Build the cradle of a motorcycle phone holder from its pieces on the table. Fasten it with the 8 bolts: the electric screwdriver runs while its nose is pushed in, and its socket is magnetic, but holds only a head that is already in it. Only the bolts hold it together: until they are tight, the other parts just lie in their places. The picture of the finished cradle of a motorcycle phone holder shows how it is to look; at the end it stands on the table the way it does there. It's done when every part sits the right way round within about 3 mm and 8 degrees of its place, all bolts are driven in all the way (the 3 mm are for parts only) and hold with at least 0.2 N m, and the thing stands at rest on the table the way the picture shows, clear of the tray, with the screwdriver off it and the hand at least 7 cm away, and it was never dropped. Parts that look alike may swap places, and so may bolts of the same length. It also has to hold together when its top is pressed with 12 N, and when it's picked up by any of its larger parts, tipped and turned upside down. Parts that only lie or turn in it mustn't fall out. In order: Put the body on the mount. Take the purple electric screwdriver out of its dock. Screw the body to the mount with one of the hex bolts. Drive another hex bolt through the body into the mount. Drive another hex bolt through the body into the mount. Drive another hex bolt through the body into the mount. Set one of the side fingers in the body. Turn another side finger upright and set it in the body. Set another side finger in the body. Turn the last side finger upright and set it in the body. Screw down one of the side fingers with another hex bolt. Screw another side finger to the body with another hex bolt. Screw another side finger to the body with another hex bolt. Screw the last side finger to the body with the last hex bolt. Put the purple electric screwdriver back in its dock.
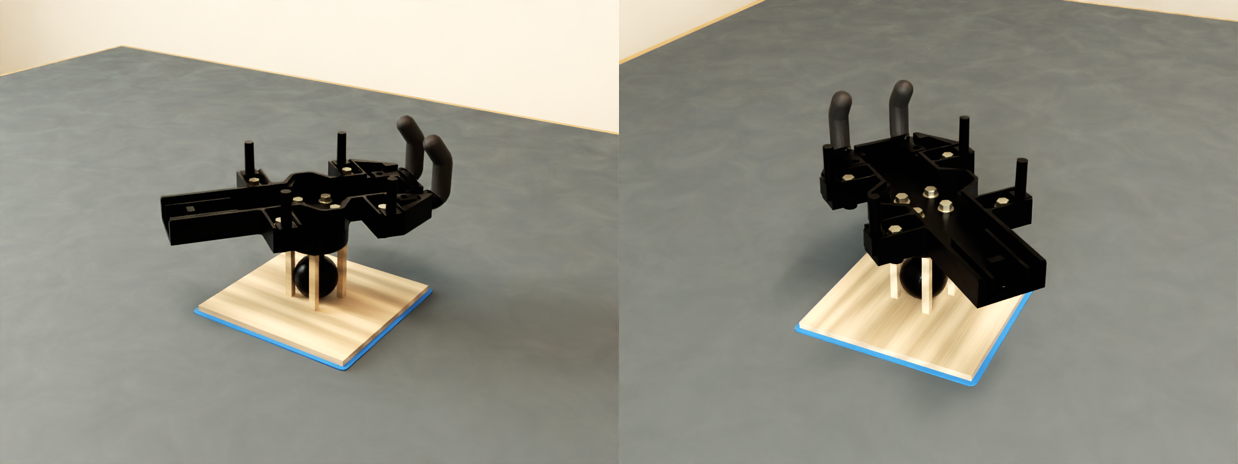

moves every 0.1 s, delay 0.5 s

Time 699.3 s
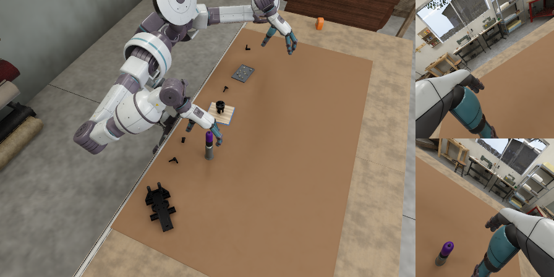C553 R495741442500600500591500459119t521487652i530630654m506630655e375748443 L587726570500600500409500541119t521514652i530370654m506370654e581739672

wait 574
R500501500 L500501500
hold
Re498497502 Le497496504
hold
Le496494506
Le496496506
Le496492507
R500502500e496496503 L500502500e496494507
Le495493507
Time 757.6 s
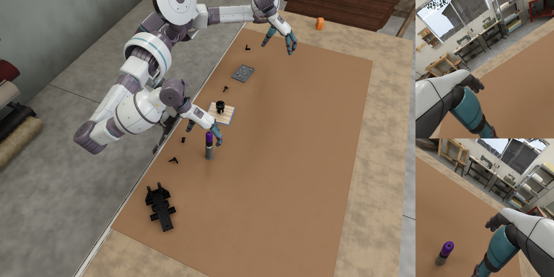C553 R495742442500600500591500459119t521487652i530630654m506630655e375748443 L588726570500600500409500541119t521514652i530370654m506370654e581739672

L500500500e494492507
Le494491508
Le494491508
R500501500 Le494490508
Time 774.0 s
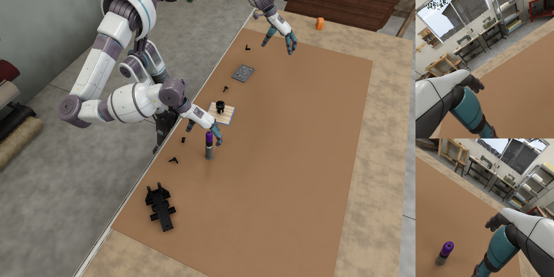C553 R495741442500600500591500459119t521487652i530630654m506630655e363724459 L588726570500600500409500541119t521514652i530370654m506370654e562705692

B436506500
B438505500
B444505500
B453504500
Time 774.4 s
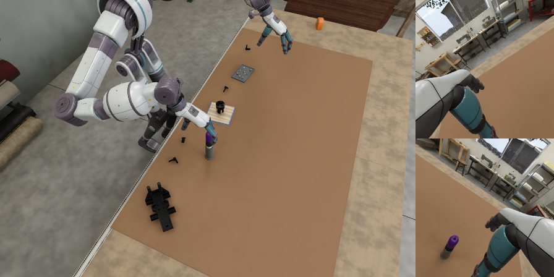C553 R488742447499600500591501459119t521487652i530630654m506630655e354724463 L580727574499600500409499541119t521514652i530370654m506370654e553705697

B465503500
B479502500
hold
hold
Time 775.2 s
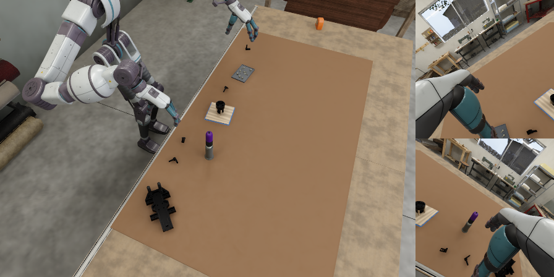C553 R449741468501600500591499459119t521487652i530630654m506630655e318724484 L541725596500600499409501541119t521514652i530370654m506370654e517705718

hold
hold
hold
hold
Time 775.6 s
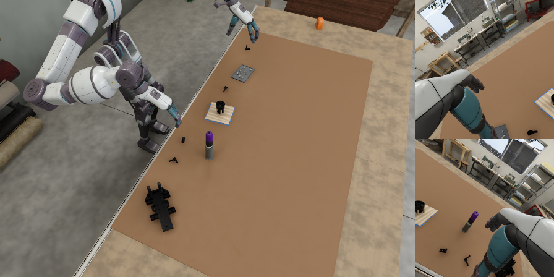C553 R451742467500600500591500459119t521487652i530630654m506630655e318724484 L544727595499600500409500541119t521514652i530370654m506370654e517705717

hold
hold
hold
hold
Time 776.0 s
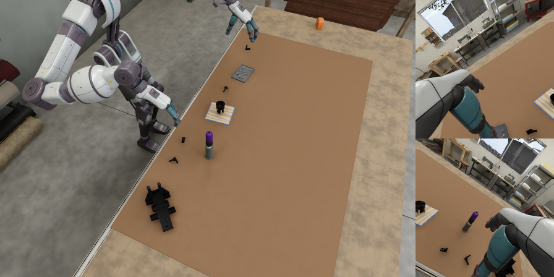C553 R450741468500600500591500459119t521487652i530630654m506630655e318724484 L543726595500600499409500541119t521514652i530370654m506370654e517705717

Ri502500500m501500500
Ri503500500m502500500
Ri503500500m503500500
hold
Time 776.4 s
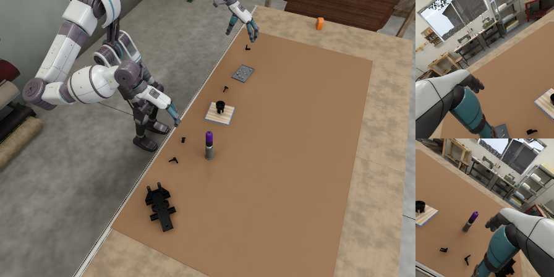C553 R450741468500600500591500459119t521487652i530630654m506630655e318724484 L543726595500600500409500541119t521514652i530370654m506370654e517705717

hold
hold
hold
hold
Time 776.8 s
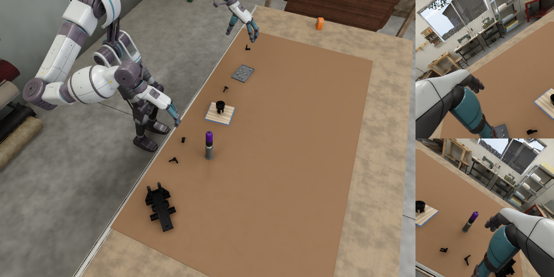C553 R450742468500600500591500459119t521486652i532629654m507630655e318724484 L543726595500600500409500541119t521514652i530370654m506370654e517705717

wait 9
Rt500501500i500496501m500499500
R500502497500503500500t500504501i500493501m500495500 L502499504
R499505493500506500500t500507501i500493501m500492500 L504498510
R498509486500512500500t500508501i500495500m500490500 L508495520
R497513480500518500500t500507501i500496500m500495500 L512494530
R497516474500525500500t500502500i500501500m500499500 L515493540
R497518471499529500500t500509501i500497500m500497500 L517494546e482489544
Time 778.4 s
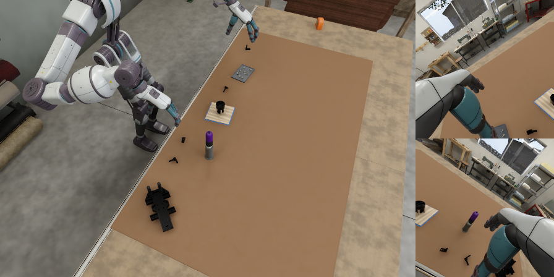C553 R450742468500600500591500459119t521487652i533627654m509630654e318724484 L543726595500600500409500541119t521514652i530370654m506370654e517705717

R497520468499530500500t500515502i500493501m500493500 L518496550
R497521467499530501500t500518501i500491501m500491500 L518499550
R497522467499531501500t500494499i500502499m500501500 L517502550
R498520466499531501500 L518500550e474485543
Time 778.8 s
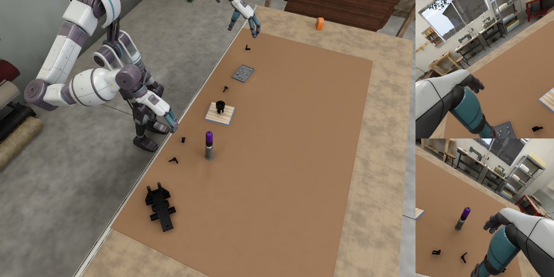C553 R449746461500600501581500441103t522496653i533619655m509620654e319726485 L546724605500600500409500541119t521514652i530370654m506370654e514704724

R498521467499531501500 L518500551
R498521468499531501500 L518499551
R497521468498531501500 L517501548
R497521468498531501500 L517504546
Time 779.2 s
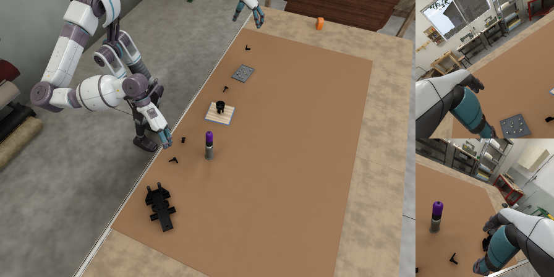C553 R448754448500600501549501413081t522512655i533613656m509613654e323730485 L553723625500600500409500541119t521514652i530370654m506370654e506700743

R497521468499531501500 L517508541
R497520467499531501500 L516512537
R497521467499531501500 L513518532
R497521466499531501500 L511520529
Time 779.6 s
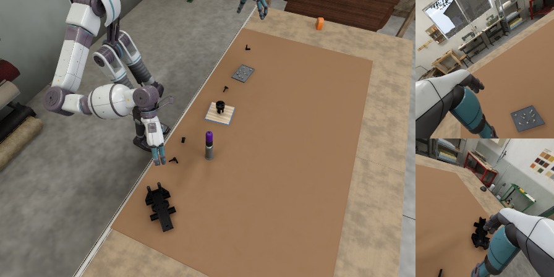C553 R447763434501600502507502400100t521498653i533618654m509618654e334737485 L561723646500600500409500541119t521514652i530370654m506370654e495694760

R498523466499530501500e543504501 L510519525
R500524467499529501500 L509517521
R500526470499527501500 L507513515
R499527472499526501500 L505510510
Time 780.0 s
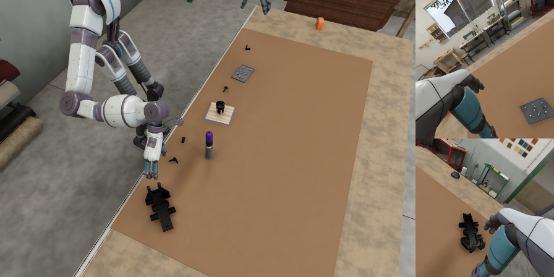C553 R446771421501600501464501407100t521498653i533618654m509618654e348744486 L567727662500600500409500541119t521514652i530370654m506370654e485690770

R498526475498523502500 L502505505
R498523478498520501500
R498518484499515501500
R498511489499511500500
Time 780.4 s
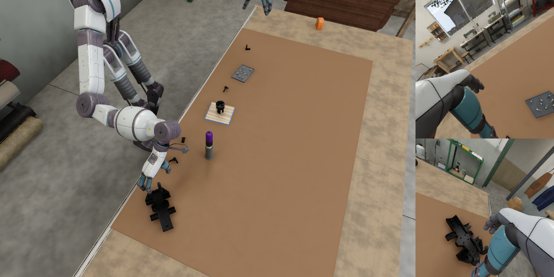C553 R445781408501600502429502430100t521498653i533618654m509618654e366746487 L571734672500600500409500541119t521514652i530370654m506370654e479687775

R499506495
L500500500
R500500500499500501500
hold
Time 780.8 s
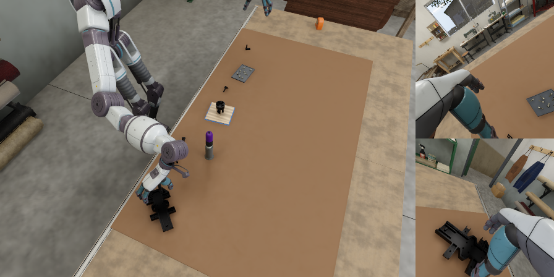C553 R444791398500600501411501455100t521498653i533618654m509618654e383745488 L572736674500600500409500541119t521514652i530370654m506370654e478687776

hold
hold
hold
hold
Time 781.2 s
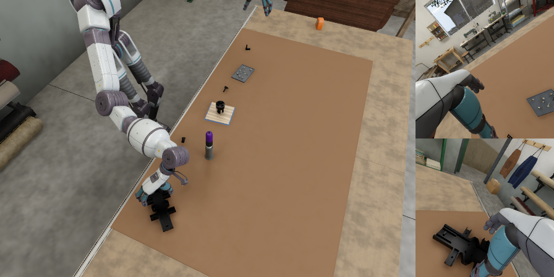C553 R444794396500600500408500461100t521498653i533618654m509618654e389743488 L572736674500600500409500541119t521514652i530370654m506370654e478687776

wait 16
R500501499
R501504498
R502508496
R504514494
R505518493t500501500i500498500m500498500
R505522494t500502500i500497500m500499500
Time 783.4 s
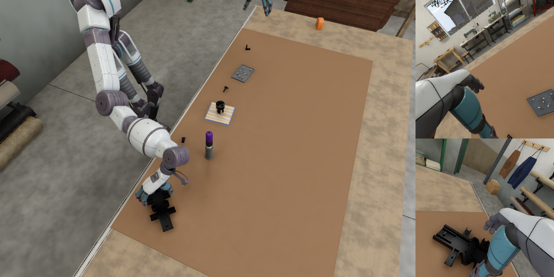C553 R444793396499600500408500461100t521498653i533618654m509618654e389743488 L572736674500600500409500541119t521514652i530370654m506370654e478687776

R503522496t500507501i500495501m500496500
R502519497t500511501i500494501m500494500
R501515499499500499500t500499499i501501500m501500500
R500511500m500502500
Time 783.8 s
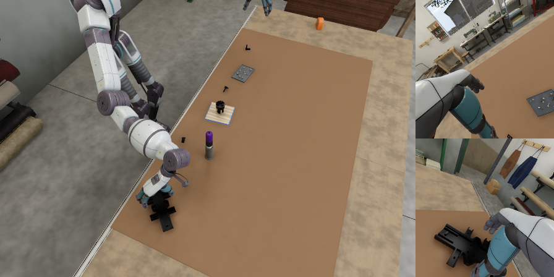C553 R445797394499600500408500461100t521498653i533618654m509618654e391742489 L572736674500600500409500541119t521514652i530370654m506370654e478687776

R499506500t500494499m500503500
R500502500i500501500
Rt500502500i500499500m500499500
Rt500505500i500495500m500496500
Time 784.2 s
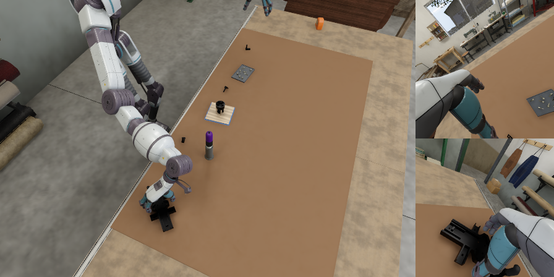C553 R446805392499600500408500461089t522504654i533613655m509614654e397741490 L572736674500600500409500541119t521514652i530370654m506370654e478687776

Ri500498500m500498500
Rt500512501i499494501m500494500
Rt500518500i499491500m500491499
Rt500517500i499491500m500491499
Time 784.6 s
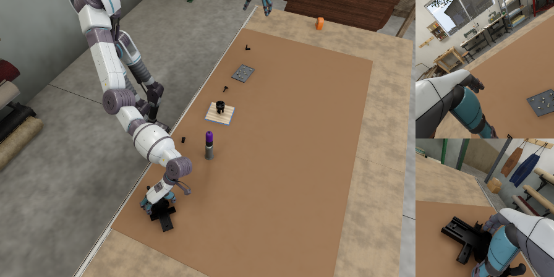C553 R446808392500600500408500461096t521500653i534616655m509616654e397742490 L572736674500600500409500541119t521514652i530370654m506370654e478687776

Rt501517499i500491500m500490499
R500500500t501517498i500491500
Rt501520498i499487500m500487499
Rt501521498
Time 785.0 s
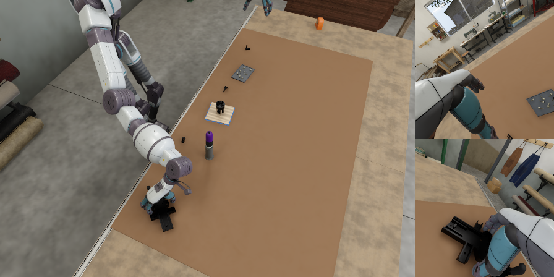C553 R446808392500600500408500461085t522506653i534612655m509612654e397742490 L572736674500600500409500541119t521514652i530370654m506370654e478687776

Rm500486498
Rt501522497i499488499
hold
hold
Rm500488499
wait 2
Rt502522498i498489500
hold
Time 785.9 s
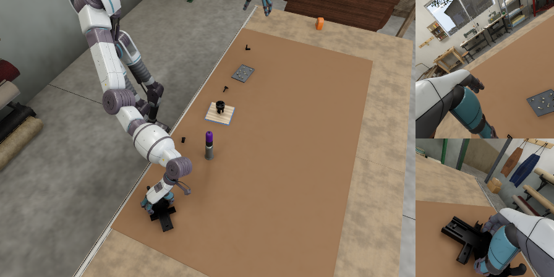C553 R446808392500600500408500461072t521514653i535606655m509607654e397742490 L572736674500600500409500541119t521514652i530370654m506370654e478687776

hold
Rm500487498
hold
R500497500
R500494501
R501486501
R501478502
R501466504500499500500i498489499e489496494
R501459508501497500500
R503452511501496500500
R506451514501496500500e486496492
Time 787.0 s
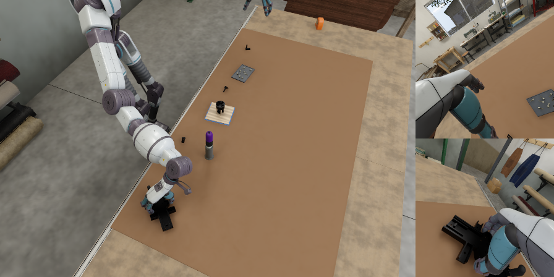C553 R446808392500600500408500461072t522513653i534606655m508607654e397742490 L572736674500600500409500541119t521514652i530370654m506370654e478687776

R507457512500496500500e480481482
R505466508500497500500e472462470
R502473505501498500500m501488499e473453468
R499477506502498500500e479458474
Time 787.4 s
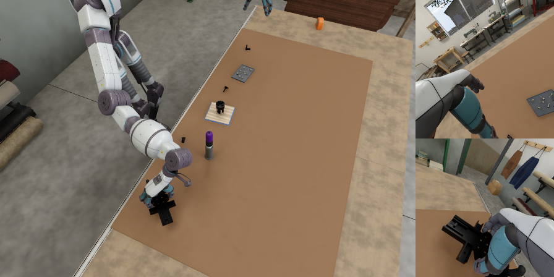C553 R447793394500600500409500459072t522513653i534605655m508607654e392742488 L572736674500600500409500541119t521514652i530370654m506370654e478687776

R502470507502497500500t500523497e482456477
R505457509502496500500m501488498e483447477
R506452513502495499500e484443478
R508452517501494499500e486446483
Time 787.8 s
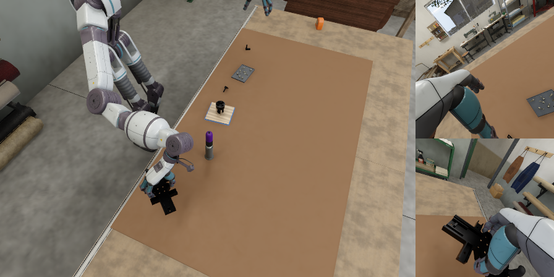C553 R450778399500600498411499455072t522513653i534605654m508606654e383735482 L572736674500600499409500541119t521514652i530370654m506370654e478687776

R509460522501492500500e488457488
R512469528502490500500e490469492
R516481535502488500500e492482495
R521490542501486499500 Le499496501
